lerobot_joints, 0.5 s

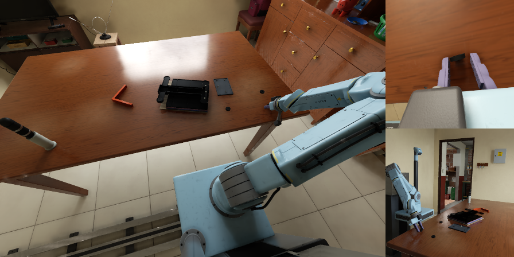R joints 86 46 42 120 6 3 -66, 422 -359 18, 57 0 -82, 0 -100 0, 35. Torso joints 411. Base. Camera 7 168 625, 52 -13 -84, -24 -97 0
{"j1.pos": 86.3, "j2.pos": 46.2, "j3.pos": 42.5, "j4.pos": 119.9, "j5.pos": 5.5, "j6.pos": 3.2, "j7.pos": -66.2, "grip.pos": 49, "t1.pos": 411.4, "forward.pos": 0.0, "left.pos": 0.0, "turn_left.pos": 0.0}

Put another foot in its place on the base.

{"j1.pos": 77.6, "j2.pos": 42.4, "j3.pos": 33.8, "j4.pos": 117.2, "j5.pos": 5.0, "j6.pos": 9.8, "j7.pos": -64.8, "grip.pos": 50, "t1.pos": 411.4, "forward.pos": 0.0, "left.pos": 0.1, "turn_left.pos": 0.0}
